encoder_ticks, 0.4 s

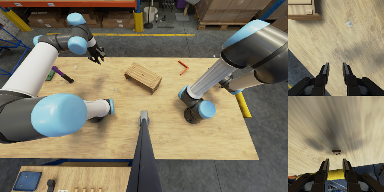R joints -52 12 142 169 115 -125, 341 -732 48, -18 -46 -87, 93 -36 0, 30. L joints -9 -19 118 100 90 48, 427 341 259, 1 -1 -100, -84 54 -1, 30. Camera -103 0 839, 38 0 -93, 1 -100 0
1451,2179,3660,3975,3355,627,30,1949,1835,3394,3180,3072,2598,30

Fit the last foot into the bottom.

1443,2202,3660,4002,3353,619,30,1949,1836,3394,3180,3072,2598,30
